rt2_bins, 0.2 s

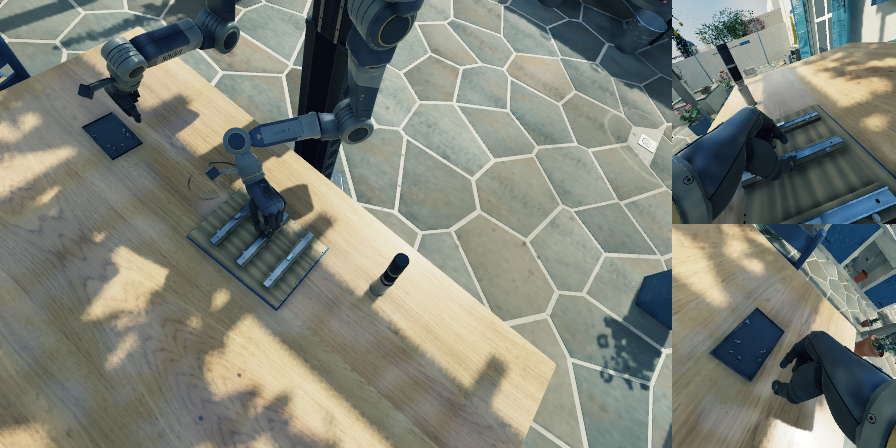R 415 -279 81, -1 19 -98, 3 -98 -19, 11, tips 15 28 125, 15 65 125, 6 43 74, -10 40 66, -21 39 60. L 409 219 53, 37 28 -89, 6 -96 -28, 11, tips 15 -28 124, 15 -66 126, 7 -43 74, -10 -41 66, -21 -39 59. Base. Camera 661 493 907, -42 -15 -89, -63 76 17

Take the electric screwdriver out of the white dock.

0 128 128 128 128 128 128 225 128 128 128 128 128 128 128 128 128 128 128 128 128 128 128 128 128 143 128 128 128 226 128 128 128 128 128 128 128 128 128 128 128 128 128 128 128 128 128 128
